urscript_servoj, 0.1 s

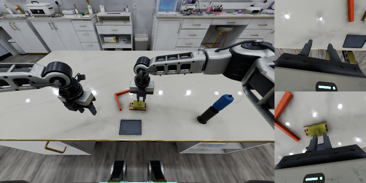R joints 89 17 -104 93 -92 76 -100, 427 -22 839, 1 0 -100, -7 -100 0, 20. L joints 100 62 -112 129 -95 77 56, 335 228 870, 0 0 -100, -19 -98 0, 53. Torso joints 374. Base. Head 0 48. Camera 119 0 1245, 67 0 -74, 0 -100 0
servoj([1.5555, 0.2910, -1.8145, 1.6185, -1.6005, 1.3217, -1.7388]) # right
rq_move(210) # right
servoj([1.7439, 1.0844, -1.9592, 2.2494, -1.6554, 1.3374, 0.9695]) # left
rq_move(133) # left
set_torso([0.374])
set_base([0.000, 0.000, 0.0000])
set_head([-0.0006, 0.8369])

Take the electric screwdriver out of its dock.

servoj([1.6352, 0.4031, -1.7757, 1.7362, -1.5411, 1.3840, -1.7358]) # right
servoj([1.7703, 0.9860, -1.9839, 2.2655, -1.6432, 1.3120, 0.9281]) # left
rq_move(226) # left
set_torso([0.366])
set_base([0.000, 0.000, 0.0001])
set_head([-0.0007, 0.8354])
